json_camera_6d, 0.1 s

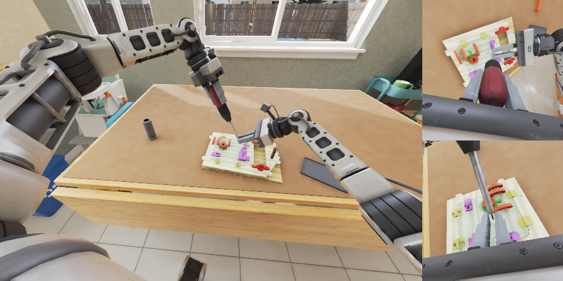R 122 -5 571, -76 26 60, 34 -62 71, 10. L 27 -141 493, 47 75 47, 61 10 -79, 34. Base. Head 20 42. Camera 457, 0 -74 -67
{"right": {"position": [0.122, -0.005, 0.571], "rotation": [-0.553, -0.740, -0.382, 0.342, -0.620, 0.706], "gripper": 0.010}, "left": {"position": [0.027, -0.141, 0.493], "rotation": [0.636, -0.657, 0.406, 0.609, 0.104, -0.786], "gripper": 0.034}, "base": [0.000, 0.000, 0.000], "head": [0.342, 0.732]}

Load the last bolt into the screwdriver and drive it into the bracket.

{"right": {"position": [0.136, -0.011, 0.558], "rotation": [-0.552, -0.741, -0.383, 0.343, -0.620, 0.706], "gripper": 0.010}, "left": {"position": [0.023, -0.152, 0.483], "rotation": [0.637, -0.657, 0.404, 0.610, 0.108, -0.785], "gripper": 0.000}, "base": [0.000, 0.000, 0.000], "head": [0.342, 0.732]}
